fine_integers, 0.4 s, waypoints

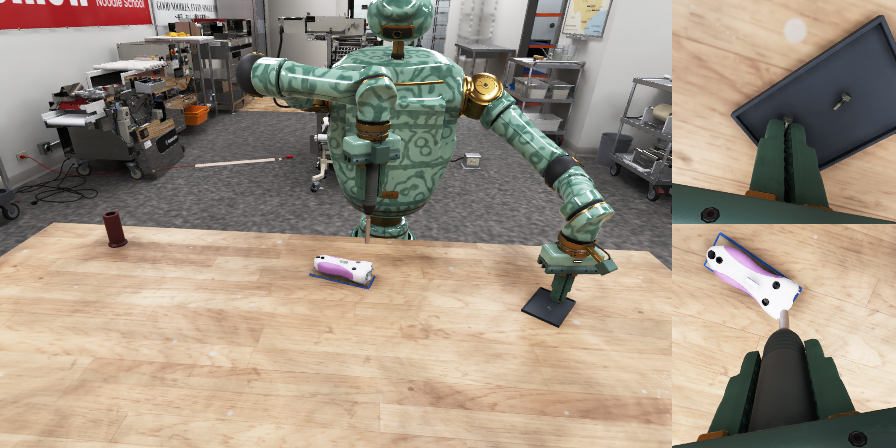R 508 -64 989, 0 0 -100, -50 87 0, 32. L 550 365 777, -2 0 -100, 7 -100 0, 3. Base. Camera 1326 -76 1326, -89 -6 -45, -8 100 1
50775,-6421,98940,8133,-30300,20,3179,55032,36543,77680,-31358,-1046,375,324,0,0,0

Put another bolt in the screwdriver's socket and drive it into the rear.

50792,-6434,99062,8155,-30316,-34,2189,55303,36630,77458,-31384,-1050,249,662,6,19,3
